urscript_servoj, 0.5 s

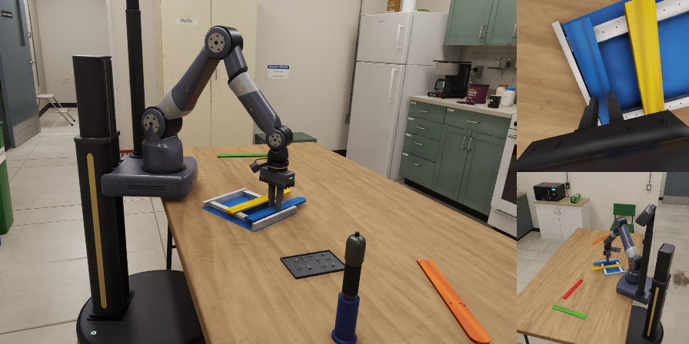R joints 27 47 91 0 42 109, 459 -198 42, -1 0 -100, -70 71 1, 18. Torso joints 472. Base. Camera 345 -1366 522, 5 95 -30, 100 -4 4
servoj([0.4629, 0.8219, 1.5949, 0.0005, 0.7283, 1.9004])
rq_move(212)
set_torso([0.472])
set_base([0.000, 0.000, 0.0000])

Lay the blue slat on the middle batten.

servoj([0.6207, 0.7981, 1.6531, -0.0023, 0.6930, 1.7450])
set_base([0.000, 0.000, 0.0001])
